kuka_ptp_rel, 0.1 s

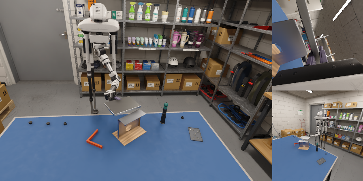R joints -52 42 69 79 72 -43 -12, 963 197 988, 85 43 32, -29 -14 95, 13. Torso joints 690. Base. Camera 2019 157 1700, -85 14 -50, 12 99 7

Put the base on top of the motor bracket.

PTP_REL {A1 3.27, A2 2.73, A3 -1.83, A4 -4.77, A5 -0.79, A6 -0.74, A7 -0.86}
GRIP(0.0)
